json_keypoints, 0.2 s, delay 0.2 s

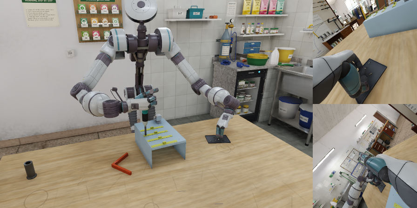R 684 -113 348, -54 84 1, 84 54 1, 0, tips 86 116 98, 32 53 87, 7 52 87. L 719 331 16, -4 -10 -99, -71 70 -5, 0, tips 24 -45 133, 27 -71 135, 9 -54 92. Base. Camera 1755 -470 752, -88 30 -37, 33 94 -1
{"right": {"points": [749.3, -213.6, 346.8, 675.9, -118.1, 347.7, 692.7, -107.3, 348.0], "thumb": [85.9, 116.5, 98.2], "index": [31.5, 52.7, 86.8], "middle": [7.1, 52.3, 86.7]}, "left": {"points": [723.2, 343.0, 135.3, 711.9, 338.0, 15.5, 726.0, 323.9, 16.4], "thumb": [24.1, -45.0, 133.0], "index": [27.1, -71.4, 135.5], "middle": [8.8, -54.0, 92.5]}, "base": [0.0, 0.0, 0.000]}

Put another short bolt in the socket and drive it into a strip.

{"right": {"points": [749.3, -213.6, 341.6, 676.0, -118.2, 344.0, 692.8, -107.3, 344.2], "thumb": [83.4, 117.9, 98.2], "index": [32.4, 54.2, 80.2], "middle": [7.2, 54.3, 78.8]}, "left": {"points": [723.8, 342.8, 135.0, 712.5, 337.8, 15.2, 726.6, 323.7, 16.1], "thumb": [24.0, -45.2, 133.0], "index": [27.0, -71.3, 135.5], "middle": [8.8, -54.1, 92.6]}, "base": [0.1, 0.0, 0.000]}
